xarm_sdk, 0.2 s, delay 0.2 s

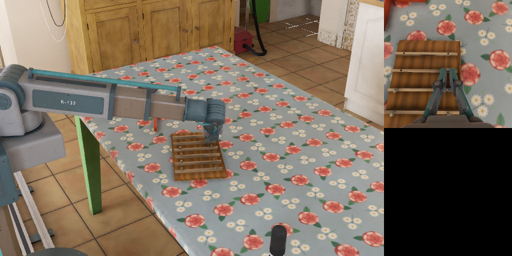R 673 -171 40, 28 55 -79, 91 -41 3, 6. Base. Camera -124 -1386 914, 44 75 -50, 86 -52 -2
arm.set_servo_cartesian([673.4, -171.3, 39.6, 177.5, -37.8, 67.4])
arm.set_gripper_position(56)
base.move(0.0, 0.0, 0.0)

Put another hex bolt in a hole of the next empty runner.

arm.set_servo_cartesian([673.5, -172.3, 37.6, 177.5, -37.8, 67.4])
arm.set_gripper_position(48)
